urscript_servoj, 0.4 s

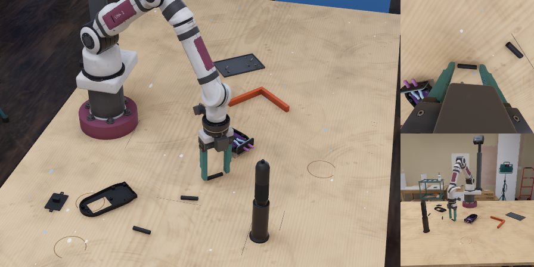R joints 24 43 105 -9 37 15, 364 -164 24, 0 0 -100, -75 -66 0, 54. Camera 686 -1460 1160, -21 77 -60, 96 26 -1
servoj([0.4246, 0.7531, 1.8312, -0.1654, 0.6483, 0.2636])
rq_move(83)

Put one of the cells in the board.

servoj([0.4218, 0.7601, 1.8407, -0.1545, 0.6331, 0.2647])
